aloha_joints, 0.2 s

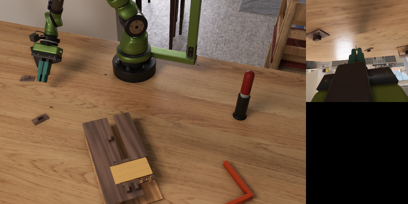R joints 53 25 -25 136 68 61 9, 216 -275 52, 68 1 -73, -7 100 -5, 6. Camera 1050 395 856, -70 -21 -68, -29 96 1
[0.926, 0.440, -0.440, 2.367, 1.186, 1.065, 0.160, 0.07]

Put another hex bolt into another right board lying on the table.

[0.938, 0.540, -0.365, 2.361, 1.218, 1.316, -0.064, 0.00]
